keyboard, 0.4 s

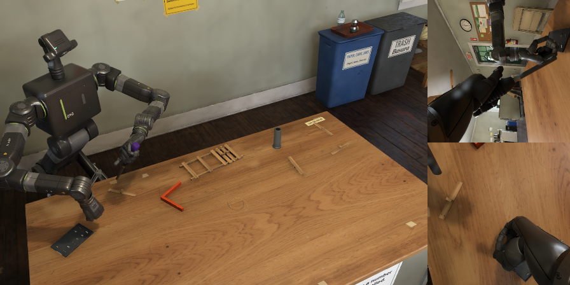R -582 1166 1122, -59 68 44, 68 71 -19, 0, tips 18 40 106, 19 52 108, 7 45 62, -10 43 56, -22 42 51. L -369 976 1175, 32 55 -77, 74 37 57, 0, tips 64 -97 79, 21 -34 81, 5 -28 68, -11 -27 64, -29 -45 75. Base. Camera 2001, -3 59 80, 100 5 0

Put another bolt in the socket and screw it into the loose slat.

R> d10 r5 w10 i5 q13 l7
